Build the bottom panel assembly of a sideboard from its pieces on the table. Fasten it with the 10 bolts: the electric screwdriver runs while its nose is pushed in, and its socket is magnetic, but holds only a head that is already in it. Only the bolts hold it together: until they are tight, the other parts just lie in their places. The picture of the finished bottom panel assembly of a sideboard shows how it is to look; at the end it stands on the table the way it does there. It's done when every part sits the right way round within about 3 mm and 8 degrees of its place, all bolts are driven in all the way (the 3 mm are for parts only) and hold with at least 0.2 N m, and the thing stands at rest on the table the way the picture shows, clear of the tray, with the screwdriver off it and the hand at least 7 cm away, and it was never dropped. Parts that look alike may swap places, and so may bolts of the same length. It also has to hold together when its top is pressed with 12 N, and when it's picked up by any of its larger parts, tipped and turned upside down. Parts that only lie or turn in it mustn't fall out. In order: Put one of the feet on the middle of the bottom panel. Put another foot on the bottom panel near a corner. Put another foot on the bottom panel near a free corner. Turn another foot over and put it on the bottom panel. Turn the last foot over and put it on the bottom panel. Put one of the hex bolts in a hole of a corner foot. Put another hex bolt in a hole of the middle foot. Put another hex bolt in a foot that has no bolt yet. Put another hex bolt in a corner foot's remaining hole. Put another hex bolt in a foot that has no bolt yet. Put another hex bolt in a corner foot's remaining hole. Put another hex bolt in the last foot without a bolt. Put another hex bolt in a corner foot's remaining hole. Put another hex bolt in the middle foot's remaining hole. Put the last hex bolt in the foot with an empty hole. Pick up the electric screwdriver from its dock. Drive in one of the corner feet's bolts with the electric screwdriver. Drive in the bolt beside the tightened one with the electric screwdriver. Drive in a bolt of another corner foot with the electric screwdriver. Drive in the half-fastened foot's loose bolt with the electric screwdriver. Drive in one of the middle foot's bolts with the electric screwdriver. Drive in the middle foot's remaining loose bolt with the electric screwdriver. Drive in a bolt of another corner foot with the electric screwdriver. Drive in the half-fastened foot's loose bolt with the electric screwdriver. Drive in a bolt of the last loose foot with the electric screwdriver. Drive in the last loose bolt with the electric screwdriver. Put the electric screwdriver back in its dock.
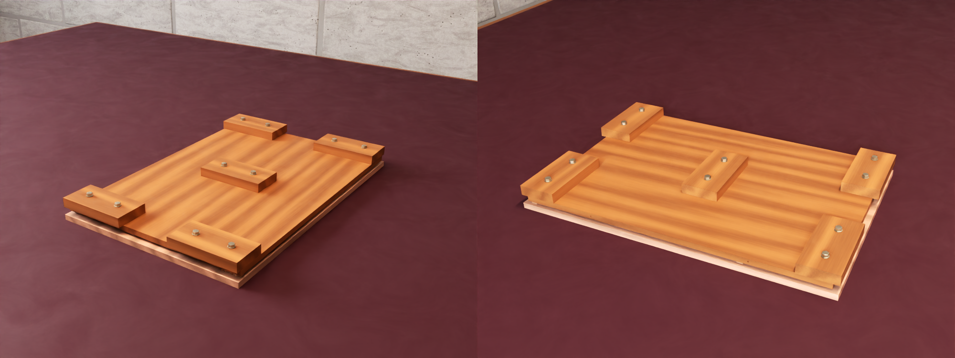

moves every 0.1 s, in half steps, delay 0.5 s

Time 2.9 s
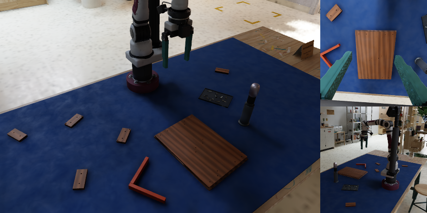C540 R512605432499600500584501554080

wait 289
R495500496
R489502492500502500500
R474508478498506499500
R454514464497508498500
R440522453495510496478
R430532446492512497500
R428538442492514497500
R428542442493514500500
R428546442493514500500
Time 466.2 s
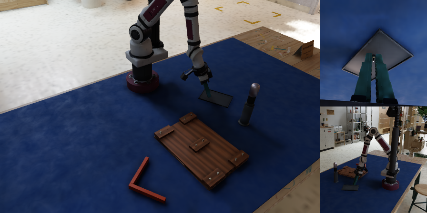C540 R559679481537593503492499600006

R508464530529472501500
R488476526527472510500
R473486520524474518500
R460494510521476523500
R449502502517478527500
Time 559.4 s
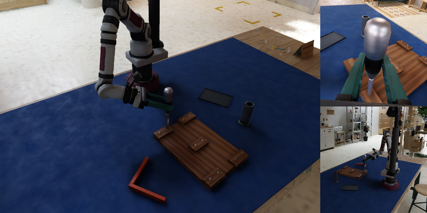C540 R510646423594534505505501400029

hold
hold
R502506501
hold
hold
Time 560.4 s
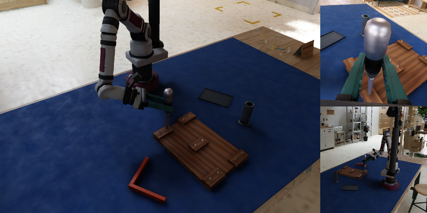C540 R510647423594534505505501400029

R502506501
hold
hold
hold
hold
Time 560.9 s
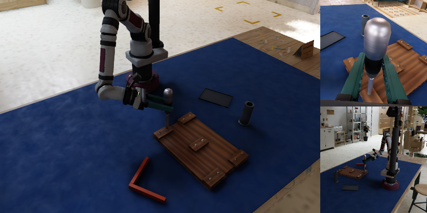C540 R510647423594533505505501400029

hold
R500506500
hold
hold
hold
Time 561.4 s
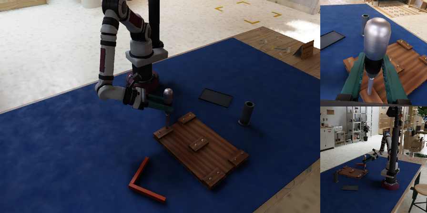C540 R510647423594533505505501400029

hold
hold
hold
hold
R500506500
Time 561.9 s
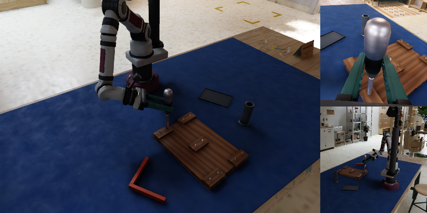C540 R510648423594533505505501400029

hold
R502506501
hold
hold
hold
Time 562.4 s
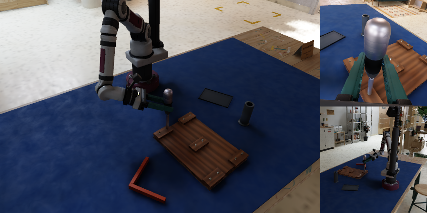C540 R510648423594533505505501400029

R500506500
hold
hold
hold
hold
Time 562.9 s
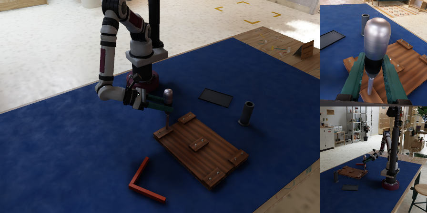C540 R510648423594533505505501400029

hold
R502506501
hold
hold
R500506500
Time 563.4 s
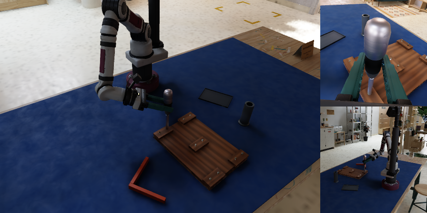C540 R510648423594533505505501400029

hold
hold
hold
hold
hold
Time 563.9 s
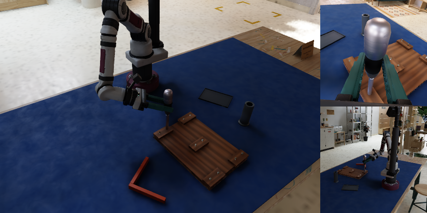C540 R510648423594533505505501400029

hold
R500506500
hold
hold
R502506501
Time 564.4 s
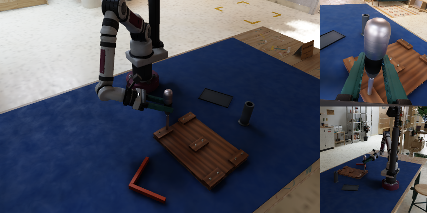C540 R510648423594533505505501400029

hold
R502506501
hold
hold
hold
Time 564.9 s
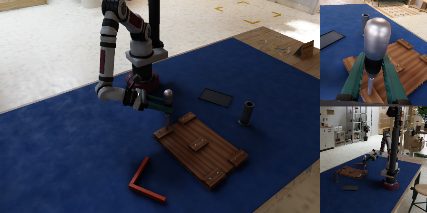C540 R510648423594533505505501400029

hold
hold
hold
hold
hold
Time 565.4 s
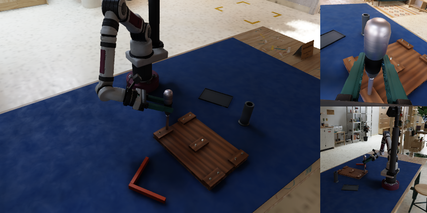C540 R510649423594533505505501400029

hold
hold
hold
hold
hold
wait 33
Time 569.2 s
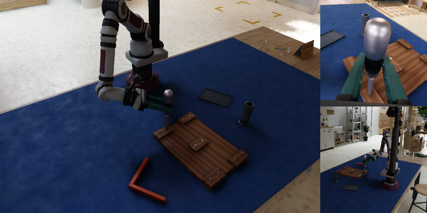C540 R510649423594533505505501400029

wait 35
R501506498503500500500
R500502493507500500500
R502500484514500501500
R503500475523500502500
R502502467530500502500
